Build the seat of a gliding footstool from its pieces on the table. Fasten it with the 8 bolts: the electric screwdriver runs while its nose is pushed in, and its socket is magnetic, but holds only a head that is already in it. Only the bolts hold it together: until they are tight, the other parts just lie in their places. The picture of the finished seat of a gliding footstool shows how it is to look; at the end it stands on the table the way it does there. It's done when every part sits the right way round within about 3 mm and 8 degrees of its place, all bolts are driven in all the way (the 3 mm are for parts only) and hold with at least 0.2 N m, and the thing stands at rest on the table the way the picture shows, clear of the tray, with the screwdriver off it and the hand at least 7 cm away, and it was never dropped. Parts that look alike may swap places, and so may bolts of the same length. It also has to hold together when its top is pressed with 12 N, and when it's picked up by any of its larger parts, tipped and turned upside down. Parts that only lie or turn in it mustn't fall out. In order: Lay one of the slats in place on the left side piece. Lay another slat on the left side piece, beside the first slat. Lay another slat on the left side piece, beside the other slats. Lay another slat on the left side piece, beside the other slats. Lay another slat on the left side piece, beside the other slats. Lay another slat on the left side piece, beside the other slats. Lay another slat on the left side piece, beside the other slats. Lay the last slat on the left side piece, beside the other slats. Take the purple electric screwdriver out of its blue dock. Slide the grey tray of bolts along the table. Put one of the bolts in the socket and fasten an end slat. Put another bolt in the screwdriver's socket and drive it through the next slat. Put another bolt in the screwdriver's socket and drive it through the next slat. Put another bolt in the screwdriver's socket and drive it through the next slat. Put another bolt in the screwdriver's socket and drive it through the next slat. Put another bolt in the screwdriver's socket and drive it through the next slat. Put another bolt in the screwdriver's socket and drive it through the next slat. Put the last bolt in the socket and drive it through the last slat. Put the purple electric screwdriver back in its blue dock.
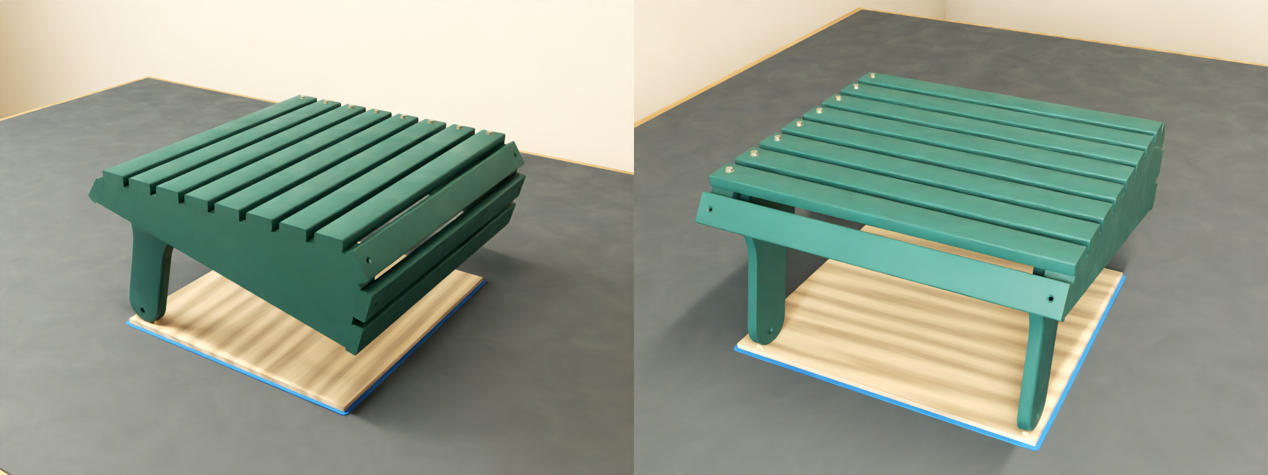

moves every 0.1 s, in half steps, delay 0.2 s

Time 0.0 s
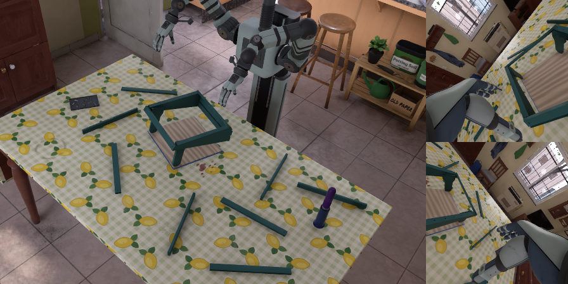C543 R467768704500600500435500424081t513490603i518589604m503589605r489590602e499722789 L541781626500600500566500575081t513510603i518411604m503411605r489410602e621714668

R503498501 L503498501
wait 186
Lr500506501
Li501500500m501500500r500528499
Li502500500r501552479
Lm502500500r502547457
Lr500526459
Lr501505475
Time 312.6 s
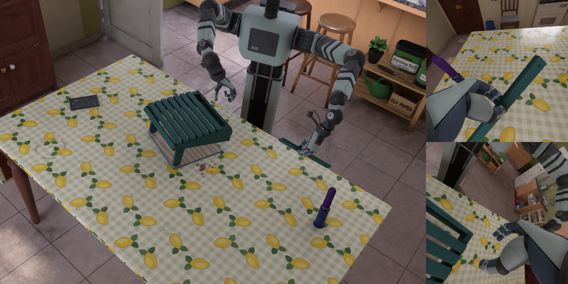C543 R536776618487597481596518522050t512508604i520570605m506570605r492534555e516709688 L617806578451577541513460591005t513468603i520451605m505450604r492464547e672733643

R553504501493536492500 L410482530531486515500
R552506499491538491500 L410484528533486514500
R553510497491538491500 L412486527533488514500
R550512496489536492500e512492505 L413488524532488512500
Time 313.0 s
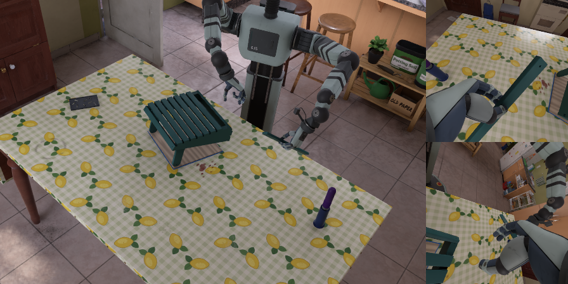C543 R547777617486597481599513495050t512508604i520570605m506570605r492534555e519703691 L598801584439560551510442581005t513468603i520451605m505450604r492464547e665733640

R550514496487534493500 L417490522532486512500
R546514496485534492500 L420490520533486512500
R543516495485534492500 L427490521533486510500
R534518495484532491500 L433492520530488509500
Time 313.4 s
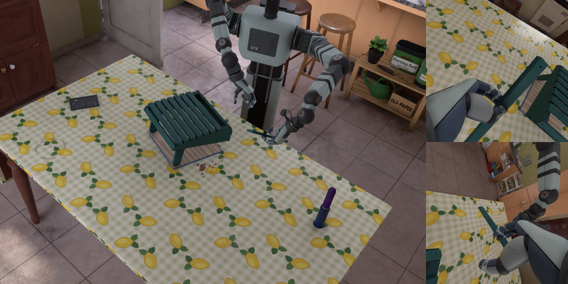C543 R557779616486596478596507472050t512508604i520570605m506570605r492534555e522700694 L582799588430544557509427568005t513468603i520451605m505450604r492464547e656737636

R527516495484528491500 L444492519527488508500
R519518492485524492500 L450492518524490507500
R513522491486522494500 L456492515522490506500
R508526489489514497500 L462490514516492505500
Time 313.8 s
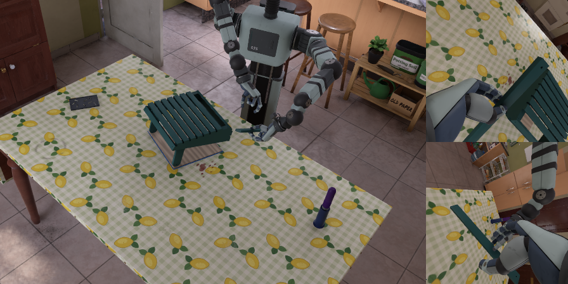C543 R565784613486594469586496448050t512508604i520570605m506570605r492534555e526699694 L566796592422524558509413549005t513468603i520451605m506450604r492464547e648741634

R501530490 L465488514510496501500
R496522493 L476488511504498500500t503485494
hold
hold
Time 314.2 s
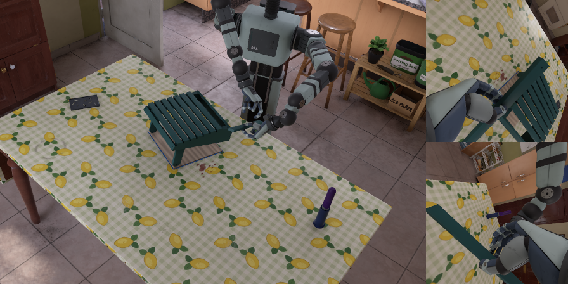C543 R566789610485593465581491442050t512508604i520570605m506570605r492534555e528701691 L558794595419516556510409540005t513468603i520451605m506450604r492464547e644744633

L500498504
R499498503 L500498504
hold
hold
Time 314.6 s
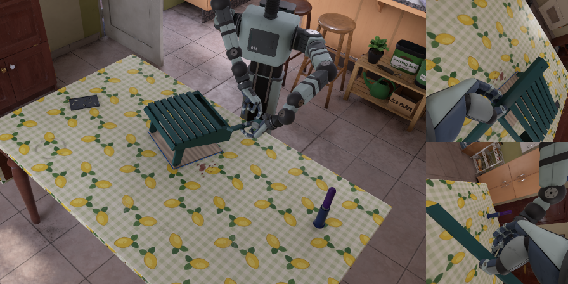C543 R566790610485592465581491442050t512508604i520570605m506570605r492534555e528702690 L558794595419516556510409539005t513468603i520451605m506450604r492464547e643743633

hold
hold
Lm499508496
hold
hold
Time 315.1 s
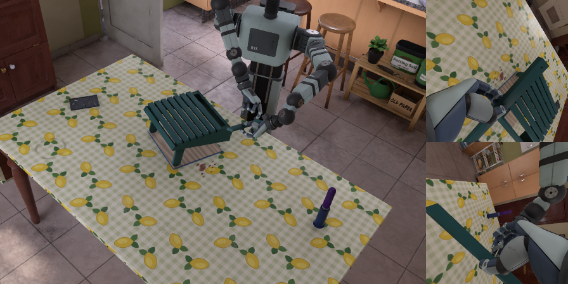C543 R566790610485592465581491442050t512508604i520570605m506570605r492534555e528702690 L558794595419516556510409539005t513468603i520451605m506450604r492464547e643743633

hold
hold
hold
hold
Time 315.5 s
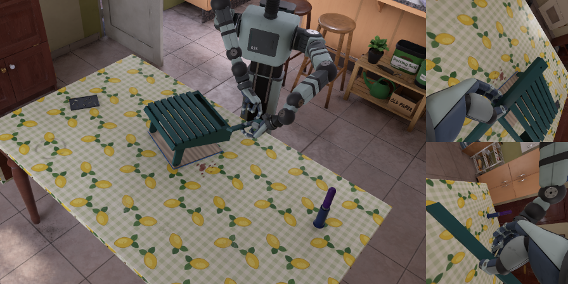C543 R566790610485592465581491442050t512508604i520570605m506570605r492534555e528702690 L558794595419516556510409539005t513468603i520451605m505450604r492464547e643743633

hold
R498504501498500501500
R496514497496498505500
R495524496495496507500
R493528492493494508500 Lt503485494
R493526492494496506500t500502500i500499500
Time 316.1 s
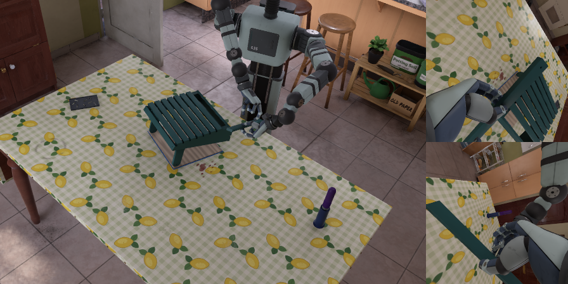C543 R566791609484592464581492442050t512508604i520570605m506570605r492534555e528703689 L558794595419516556510409539005t513468603i520451605m505450604r492464547e643743633

R493522492497498504500t500507500i500497500m499498500
R495518496t501512500i500494500m499495500r500500498
R497514495t501517498i500491500m500492499
R498510496t501516497i499491499m500491498r500500497
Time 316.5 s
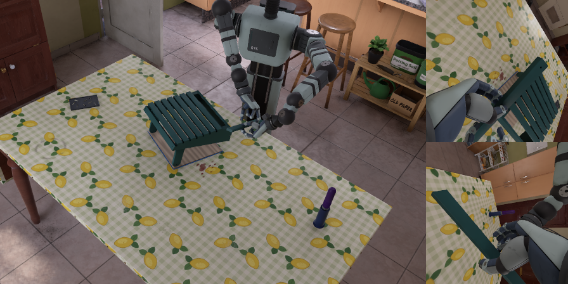C543 R564797607481590460583494445047t513510604i520569605m506570605r492534555e530707686 L558794595419516556510409539005t513468603i520451605m505450604r492464547e643743633

R498504501t499495501i500501501m500499501r500500502
Rt499488502i500504501
Rt499486501
Rt500499500i500499500m500499500 Li498508497
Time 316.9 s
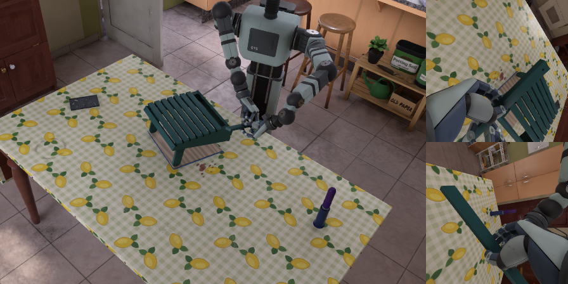C543 R564800606481590461583494445026t513523603i519562605m505562604r492534553e530709684 L558794595419516556510409539005t513468603i520451605m505450604r492464547e643743633

Rt500509499i500495499m500497499r500500499
Rt501516498i500493499m500494499r500500498
Rt501519496i500491498m500492498r500500497
Rt501512498i500494499m500495499
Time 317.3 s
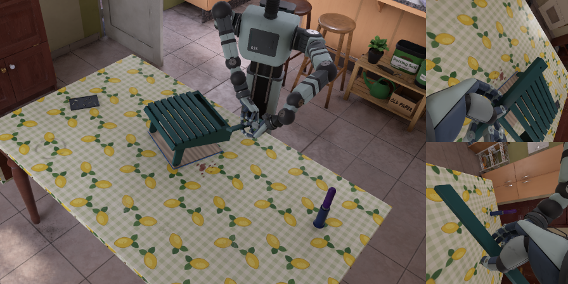C543 R564799606481590460583494445035t513516604i520563606m505563605r492534555e530709684 L558794595419516556510409539005t513468603i519451605m505450604r492464547e643743633

Rt501511497i499493498m500495498r500500498
Ri499493499r500500498
Rt501513496i499491498m500493498r500500498
Rr500500498
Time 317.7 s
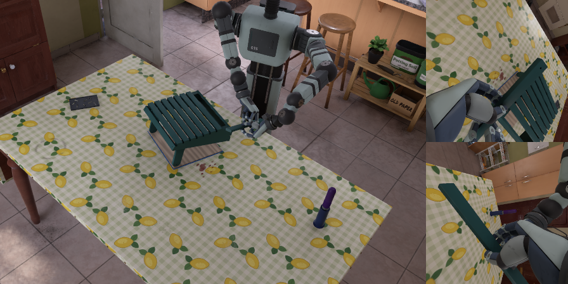C543 R564800606481590460583494445022t513524604i520559605m505559604r492534552e530709684 L558794595419516556510409539005t513468603i519451605m505450604r492464547e643743633

Rr500500498
Rt501514496r500501498
Rr500501498
hold
Rr500501499
Rr500501499
hold
Rr500501499 Lt502489496i499506498m500506497
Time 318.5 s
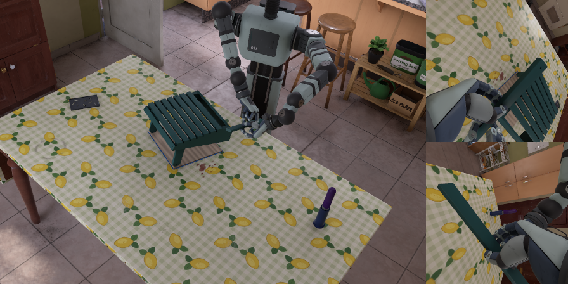C543 R564799606481590460583494445022t513524604i520559605m505558604r491536547e530708684 L558794595419516556510409539005t513468603i519451605m505450604r492464547e643743633

Lt501496499i500502499m500502499
Lt500501500i500499500m500499500
hold
Lt500501500i500499500m500499500
Li500499500m500499500
Lt500503500i500497500m500497500
Lt500508500i500493500m500493500r500501502
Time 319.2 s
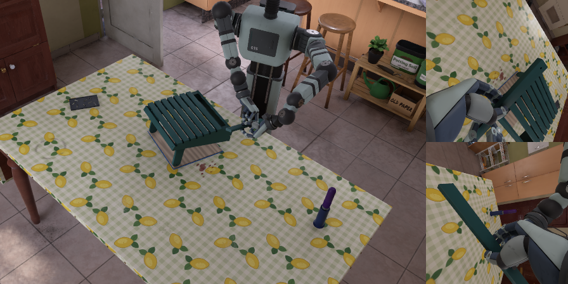C543 R564800606481590460583494445022t513524604i520559605m505558604r491536547e530709684 L558794595419516556510409539009t513470603i519449605m505448604r492464547e643743633

Lt500510501i500492501m500491501r500501504
Lt500509501i501494500m500494501r500502505
Lr500501505
Li500498500r500500504
